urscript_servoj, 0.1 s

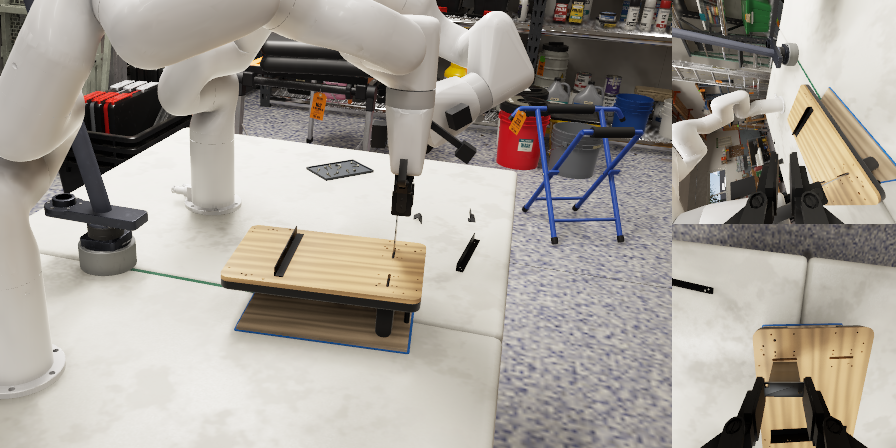R joints 17 29 29 87 -18 69 45, 523 46 197, 3 -4 -100, 9 -100 4, 38. L joints 22 38 -34 80 54 129 122, 487 171 260, -69 -61 -39, 30 24 -92, 11. Camera 670 -1010 610, -22 89 -40, 96 26 5
servoj([0.3025, 0.5043, 0.5113, 1.5162, -0.3111, 1.1999, 0.7866]) # right
rq_move(146) # right
servoj([0.3836, 0.6636, -0.5966, 1.3939, 0.9423, 2.2433, 2.1224]) # left
rq_move(223) # left

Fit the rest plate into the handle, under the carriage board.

servoj([0.3311, 0.5238, 0.4997, 1.4933, -0.3397, 1.2236, 0.8088]) # right
rq_move(255) # right
